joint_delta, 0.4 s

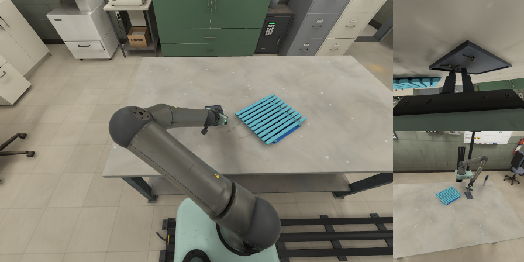R joints -64 62 -60 125 -20 -11 -88, 569 -2 18, 62 -45 -64, 59 80 0, 13. Torso joints 433. Base. Camera 5 149 674, 57 -1 -82, -2 -100 0

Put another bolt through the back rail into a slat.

R500500500500500500500487
